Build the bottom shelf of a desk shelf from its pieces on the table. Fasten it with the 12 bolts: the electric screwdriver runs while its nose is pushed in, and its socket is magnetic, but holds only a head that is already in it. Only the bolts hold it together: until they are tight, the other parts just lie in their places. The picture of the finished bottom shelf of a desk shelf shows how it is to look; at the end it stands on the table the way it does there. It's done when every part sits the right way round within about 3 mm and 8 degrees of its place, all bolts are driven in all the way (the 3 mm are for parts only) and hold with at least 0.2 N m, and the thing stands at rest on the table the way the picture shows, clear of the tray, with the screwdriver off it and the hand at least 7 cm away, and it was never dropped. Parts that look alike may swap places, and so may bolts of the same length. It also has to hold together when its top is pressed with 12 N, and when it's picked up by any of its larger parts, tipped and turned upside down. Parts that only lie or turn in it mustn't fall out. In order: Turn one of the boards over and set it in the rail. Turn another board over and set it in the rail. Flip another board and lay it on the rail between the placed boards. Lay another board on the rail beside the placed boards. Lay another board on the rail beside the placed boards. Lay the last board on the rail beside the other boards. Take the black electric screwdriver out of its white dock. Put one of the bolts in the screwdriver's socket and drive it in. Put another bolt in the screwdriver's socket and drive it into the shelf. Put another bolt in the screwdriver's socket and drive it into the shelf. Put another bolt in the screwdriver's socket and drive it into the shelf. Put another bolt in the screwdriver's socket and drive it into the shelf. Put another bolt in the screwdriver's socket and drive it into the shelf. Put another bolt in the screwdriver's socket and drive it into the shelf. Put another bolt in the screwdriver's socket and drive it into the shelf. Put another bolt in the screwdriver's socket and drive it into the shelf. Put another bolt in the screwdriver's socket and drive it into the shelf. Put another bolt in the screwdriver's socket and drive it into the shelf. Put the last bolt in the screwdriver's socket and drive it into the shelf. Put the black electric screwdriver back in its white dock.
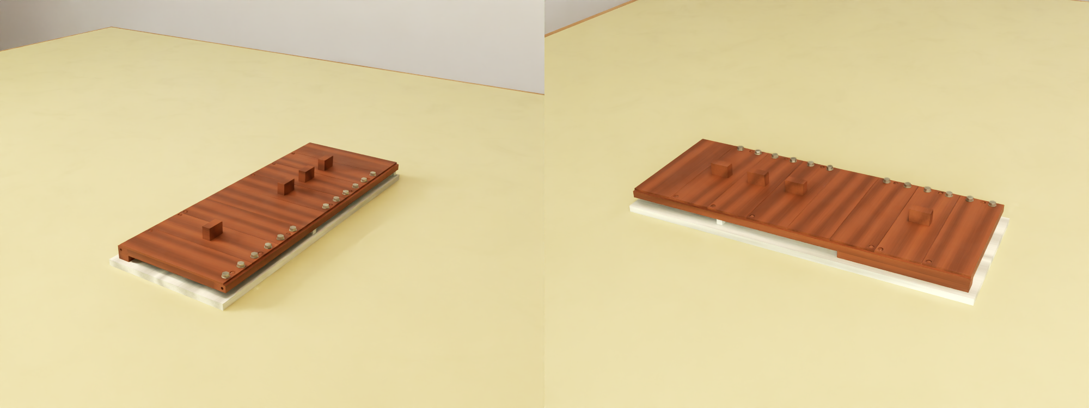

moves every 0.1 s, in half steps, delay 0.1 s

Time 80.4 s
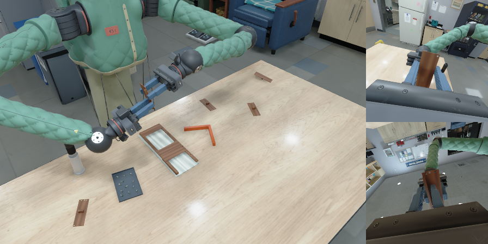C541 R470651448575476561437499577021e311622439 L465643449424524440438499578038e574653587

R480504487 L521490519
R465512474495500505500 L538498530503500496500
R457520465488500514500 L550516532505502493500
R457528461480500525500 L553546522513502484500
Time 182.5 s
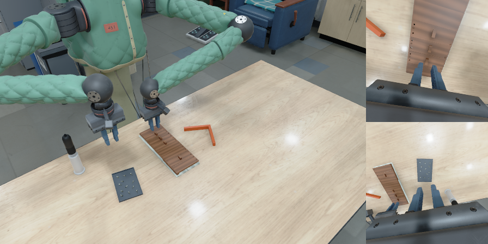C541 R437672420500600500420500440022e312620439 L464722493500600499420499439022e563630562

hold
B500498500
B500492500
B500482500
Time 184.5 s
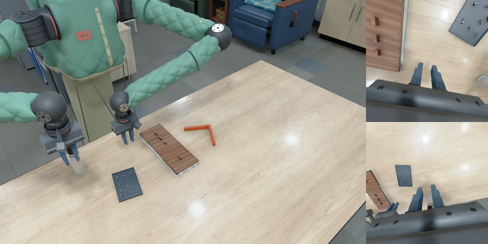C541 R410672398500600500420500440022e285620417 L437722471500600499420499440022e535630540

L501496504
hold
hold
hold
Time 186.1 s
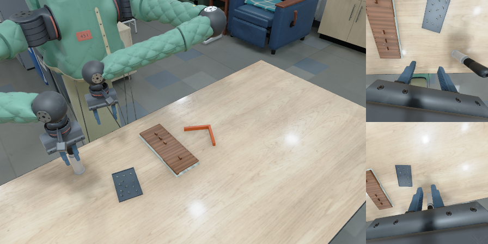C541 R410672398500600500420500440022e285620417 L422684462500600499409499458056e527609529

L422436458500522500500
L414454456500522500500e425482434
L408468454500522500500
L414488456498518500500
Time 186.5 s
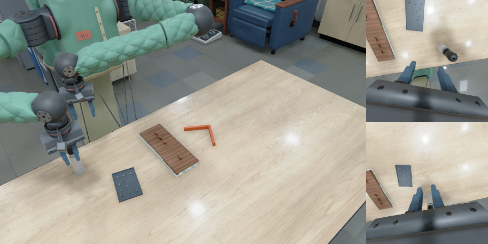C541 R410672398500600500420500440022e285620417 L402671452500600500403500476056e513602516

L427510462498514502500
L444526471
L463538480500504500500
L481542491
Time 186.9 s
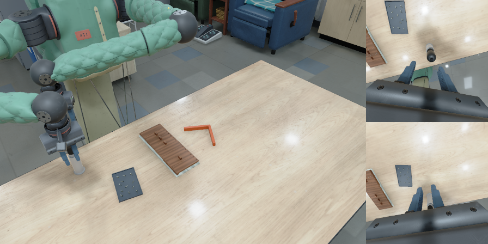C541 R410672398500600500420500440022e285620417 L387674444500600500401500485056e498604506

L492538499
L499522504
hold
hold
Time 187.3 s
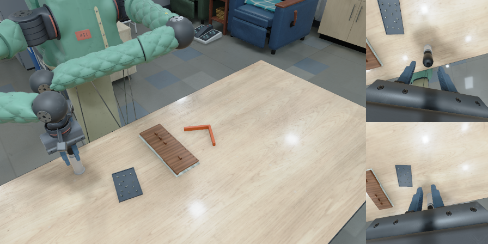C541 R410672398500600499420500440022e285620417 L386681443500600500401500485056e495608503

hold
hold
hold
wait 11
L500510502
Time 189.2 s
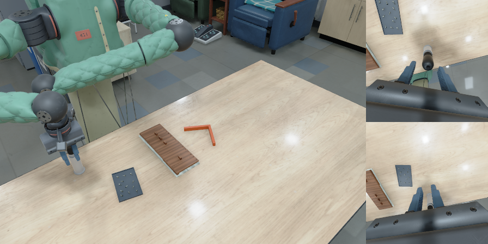C541 R410672398500600499420500440022e285620417 L386687443500600500401500485056e495612503

L500550502
L500538502
L497526504
L497516504
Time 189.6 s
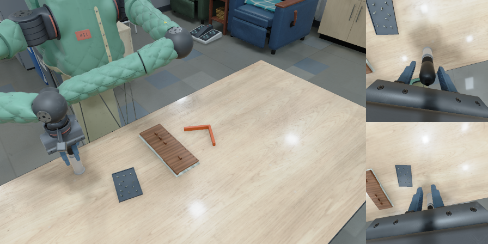C541 R410672398500600500420500440022e285620417 L385699442500600500401500485056e494618502

L500506502
hold
L502496502498500500460
L501496504498500500460
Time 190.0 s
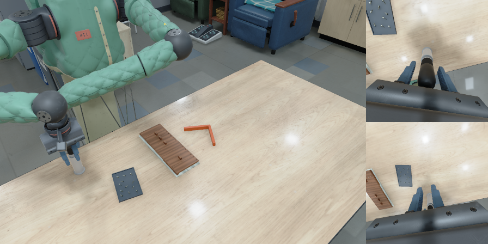C541 R410672398500600499420500440022e285620417 L385701442500600500401500485056e493620502

L499496504500500500460
L500496502500500500467
hold
hold
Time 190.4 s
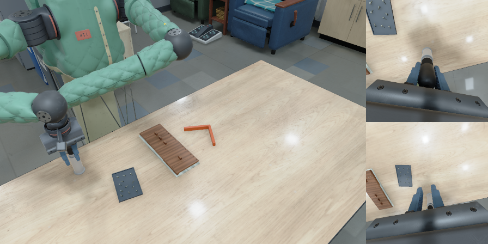C541 R410672398500600499420500440022e285620417 L385701442500600500401500485032e493619502

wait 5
L502490502
L502476502
L500454502
L500434502
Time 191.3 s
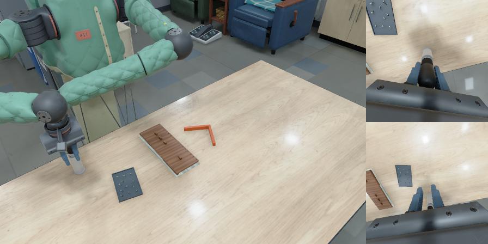C541 R410672398500600500420500440022e285620417 L385700442500600500401500485032e494619502

L499420504
L497410504
L499410506
L502408502
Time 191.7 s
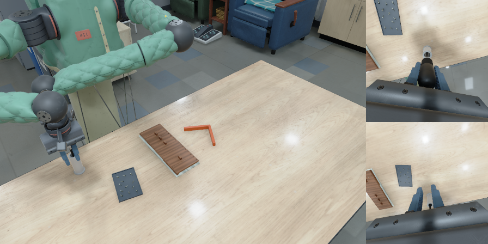C541 R410672398500600499420500440022e285620417 L385684442500600499401500485032e494610503

L514414502
L538432506
L562452507
L580474508
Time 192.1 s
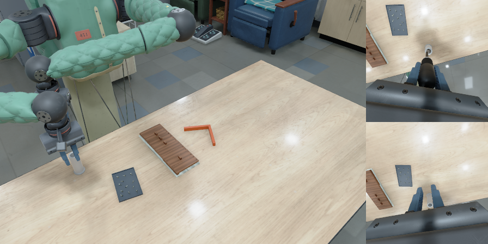C541 R410672398500600500420500440022e285620417 L389667443500600499401500485032e498601506

L588490509
L589496512
L585496513
L583496513
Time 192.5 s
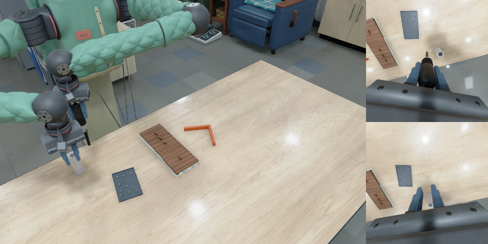C541 R410672398500600499420499440022e285620417 L407665444500600499401500485032e511600515

L585496511
L588496509
L586496509
L587496511
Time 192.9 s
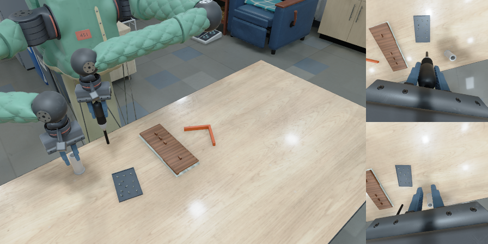C541 R410672398500600499420500440022e285620417 L423665445500600499401500485032e523601526

L587496511
L587494511e537508546
L587494511
L586494509
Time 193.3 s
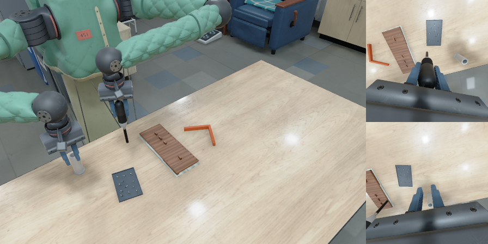C541 R410672398500600499420500440022e285620417 L444665447500600499401500485032e533602538

L588494509
L588496509
L588496509e526508540
L590494510
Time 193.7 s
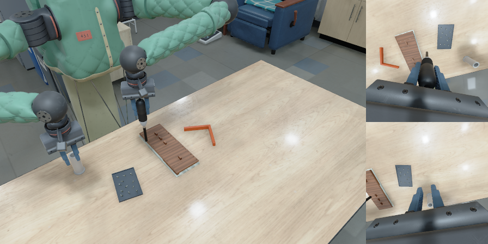C541 R410672398500600499420500440022e285620417 L463665448500600499401500485032e541603549

L583494511500500502500
L575496510
L568496508
L556494507
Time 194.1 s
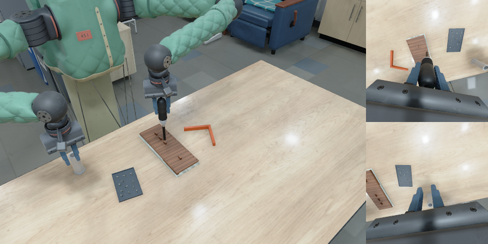C541 R410672398500600499420500440022e285620417 L481665450499600499401499485032e547604559

L543496507
L533496507
L523494506
L510494503
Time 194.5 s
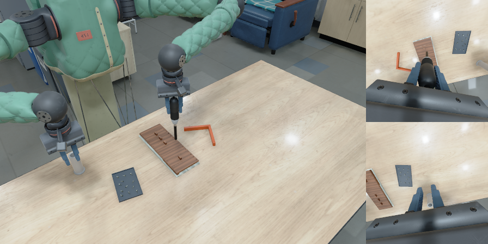C541 R410672398500600500420500440022e284620417 L491665450499600499401499485032e549605564

hold
hold
hold
hold
hold
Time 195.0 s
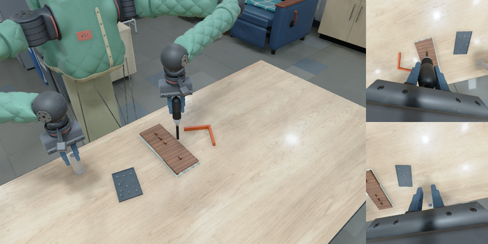C541 R410672398500600500420500440022e285620417 L492665450499600499401499485032e550605565

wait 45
R501500506500500500508
R510510516
R522522528
R532534541
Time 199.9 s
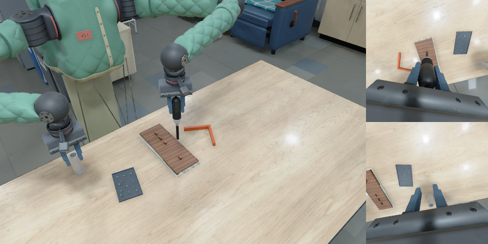C541 R411674400500600500420500440030e285621417 L492664451499600499401499485032e550605565

R540544553
R547554562
R552560567
R551558564e563526485
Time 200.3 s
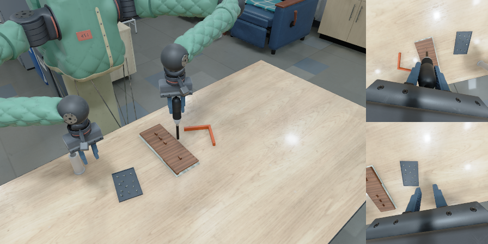C541 R419683409500600500420499440030e293625414 L493665450499600499401499485032e550605565

R547552562
R540544555
R535542548
R530534541
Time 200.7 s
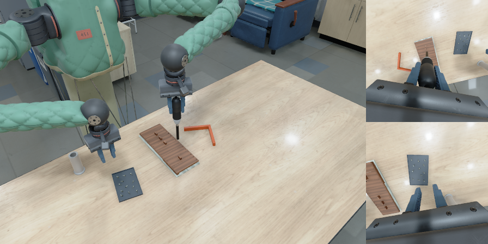C541 R430697423500600500420499440030e304630412 L492665451499600499401499485032e550604565

R525526534
R516518525
R511512520
R506504511
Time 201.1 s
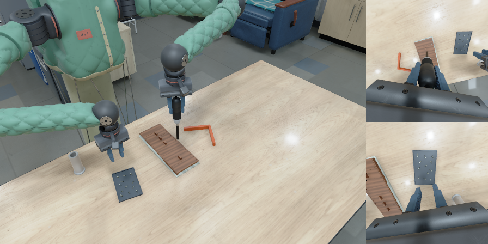C541 R435703429500600500420499440030e310634411 L492665450499600499401499485032e550604564

hold
R500498502
hold
hold
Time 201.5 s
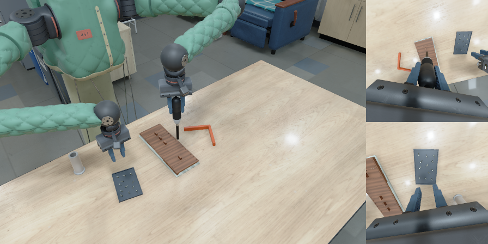C541 R436703430500600500420500440030e311635411 L492664450499600499401499485032e550604565

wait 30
R502496502498500500479
R505506497498488500500
R510520489500470500500
R512526488500454500500
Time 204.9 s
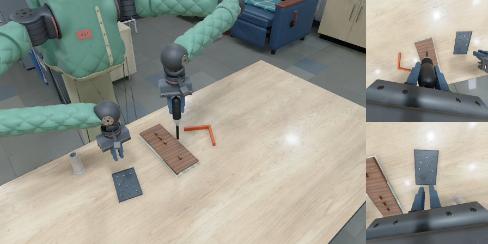C541 R436704429500600499422499438007e312635411 L492664451499600499401499485032e550604565

R512522490500446500500
R511520492500440500500
R511518492500438500500
R509518491498436500500e523502497
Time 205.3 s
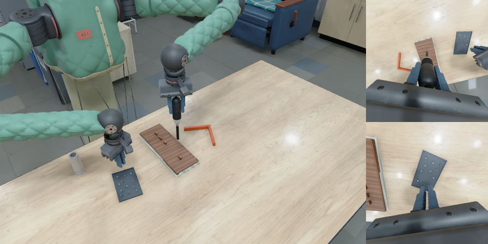C541 R439710426500600500451500413008e314637411 L492665450499600499401499485032e550604564

R507516491498440500500
R510518489500438500500
R510518489500438500500
R509520491500438500500
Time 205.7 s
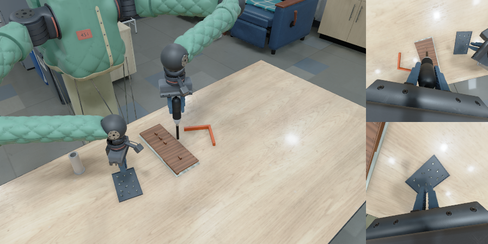C541 R441715424500600500496500400008e317637411 L492664451499600499401499485032e550604565

R509520493500438498500e522504499
R509520491500438498500
R509518491500438500500
R507520493500438500500
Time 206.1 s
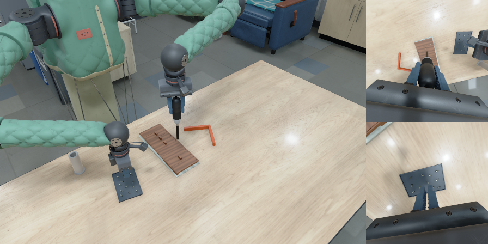C541 R443719421501600500536500407008e319637411 L492664450499600499401499485032e550604564

R507518491498438500500
R507520493498438500500
R509520493500438500500
R509524493500444500500
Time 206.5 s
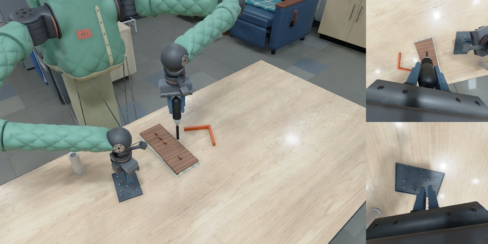C541 R444724419501600500574500433008e322638411 L492665450499600499401499485032e550604564

R507530495500454500500e528510500
R505530497500472500500
R502524498
R500514502
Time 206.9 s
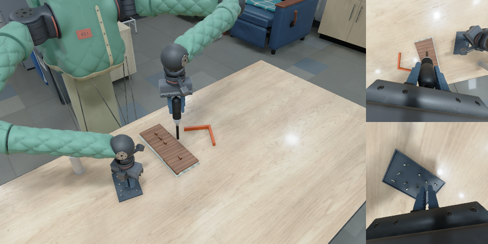C541 R446731417500600501594500467008e325639411 L492664450499600499401499485032e550604564

hold
hold
hold
hold
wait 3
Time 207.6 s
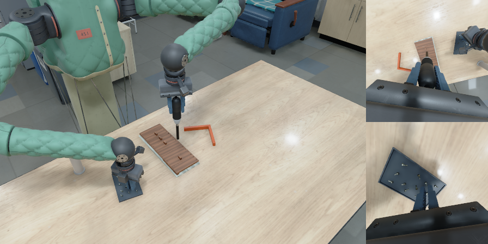C541 R446733417500600501594500467008e325640411 L492665450499600499401499485032e550604565

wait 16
R499498504
R500500502
R500504502498502500500
R500504502
R500504502
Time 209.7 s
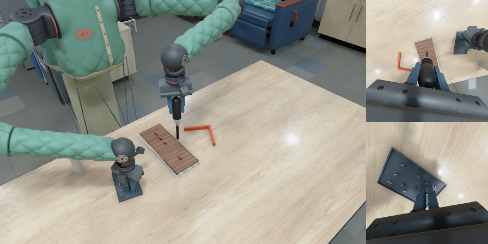C541 R446734417501600500594500467008e325641411 L492665450499600499401499485032e550604564

R502502502
R501502504
hold
R500502502
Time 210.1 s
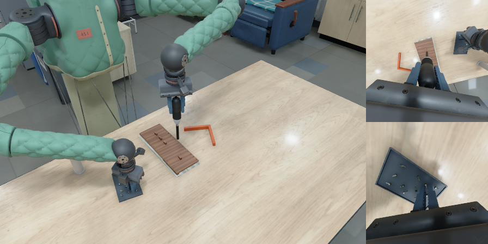C541 R446736417501600500594499466008e325641411 L492665450499600499401499485032e550604564

R500502502
R500502502
hold
R500498502500500500493
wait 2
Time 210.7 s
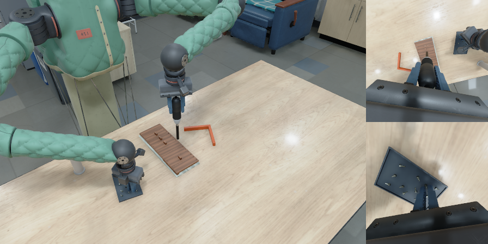C541 R446736417501600500594500466008e325642411 L492664451499600499401499485032e550604564

hold
hold
hold
hold
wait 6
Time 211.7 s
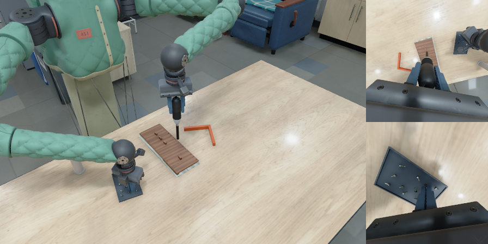C541 R446736417501600500594499466002e325642411 L492665450499600499401499485032e550604564

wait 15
R501492504 L500498502500494502500
R503476505 L498506502495484505500
R513460510505504495500 L498514502492472511500
R529456523515514484500 L501516506489462517500
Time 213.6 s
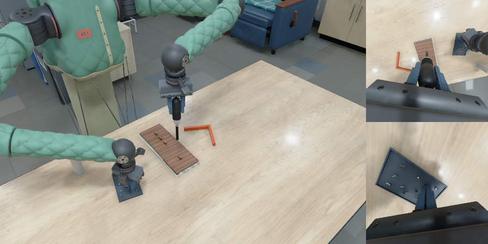C541 R446736418501600500594500466002e325641411 L492665450498600499402498482032e550605565

R543462533524524473500 L505518509489456521500
R550470540533530469500 L507518509491454521500
R554476543537530467500 L505520507492454523500
R558480543542532466500e492548511 L505520507494454525500
